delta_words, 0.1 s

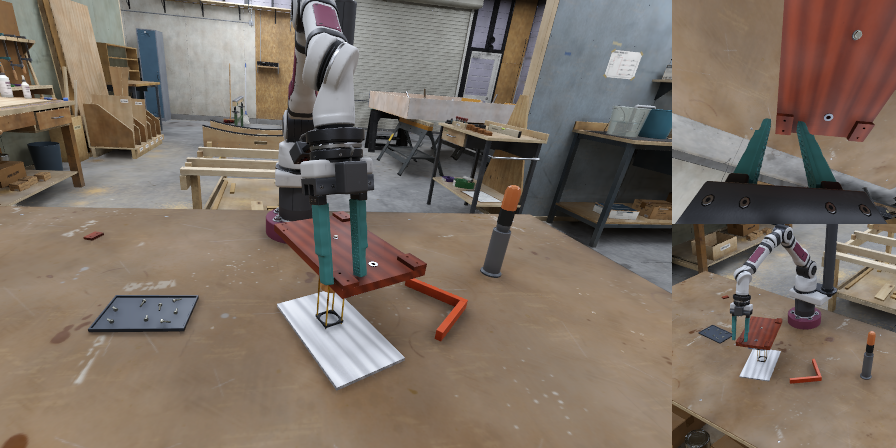R 26 223 388, 13 96 -24, 86 1 52, 38. Camera 407, 3 38 92, 100 -7 0

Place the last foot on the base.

R left 2 up 4 away 1
